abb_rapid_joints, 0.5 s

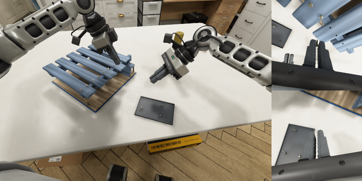R joints 73 27 -73 83 -70 73 -59, 459 10 92, -21 65 -73, 95 31 0, 6. L joints 76 45 -63 94 91 -89 -28, 496 167 133, 8 -35 -93, 97 26 -1, 6. Torso joints 297. Base. Head 11 49. Camera 117 15 407, 64 13 -75, 19 -98 0
T_ROB_R: MoveAbsJ [72.7,27.1,-72.6,82.7,-70.2,73.1,-59.2], vmax, fine, tool0;
T_ROB_R: g_MoveTo 5.7;
T_ROB_L: MoveAbsJ [75.8,44.9,-62.7,93.6,91.2,-89.2,-28.4], vmax, fine, tool0;
T_ROB_L: g_MoveTo 6.2;
Set_torso [297.0];
Set_base [0.0,0.0,0.0];
Set_head [11.1,48.9];

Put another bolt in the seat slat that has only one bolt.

T_ROB_R: MoveAbsJ [81.0,25.2,-81.4,89.9,-81.6,80.2,-49.0], vmax, fine, tool0;
T_ROB_R: g_MoveTo 7.9;
T_ROB_L: MoveAbsJ [74.5,47.2,-62.1,90.0,91.4,-89.3,-34.4], vmax, fine, tool0;
T_ROB_L: g_MoveTo 0.2;
